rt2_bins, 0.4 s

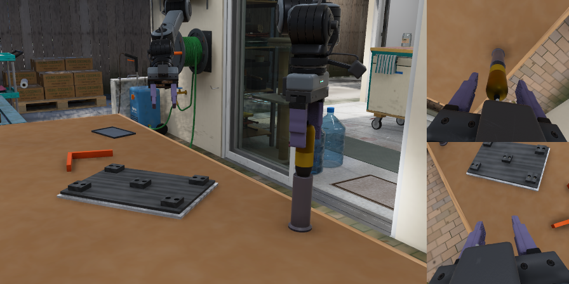R 245 -45 163, 49 49 -72, 71 -71 0, 50. L 456 532 191, 0 2 -100, -100 -8 0, 70. Base. Camera 1228 896 400, -77 -59 -26, -61 79 1

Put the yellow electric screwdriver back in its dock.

0 128 128 128 128 128 128 119 130 128 175 128 128 128 64 128 128 128
